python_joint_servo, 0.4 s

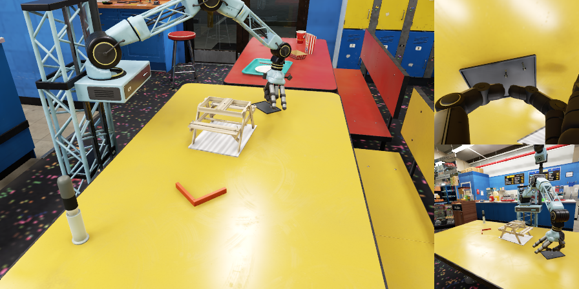R joints -31 64 -3 65 2 60 95, 767 384 39, -14 -10 -98, 39 -92 4, 5, tips 0 -15 158, 30 122 159, 0 13 160, -30 125 157. Torso joints 510. Base. Camera 729 -1325 729, -13 86 -49, 99 14 -1
arm.servo_j([-0.535, 1.116, -0.057, 1.143, 0.035, 1.053, 1.660])
arm.gripper.move(0.005)
arm.move_thumb(0.000, -0.015, 0.158)
arm.move_index(0.030, 0.122, 0.159)
arm.move_middle(0.000, 0.013, 0.160)
arm.move_ring(-0.030, 0.125, 0.157)
torso.move(0.510)
base.move(0.000, 0.000, 0.000)

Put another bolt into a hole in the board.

arm.servo_j([-0.534, 1.118, -0.057, 1.143, 0.035, 1.050, 1.660])
arm.move_index(0.030, 0.126, 0.156)
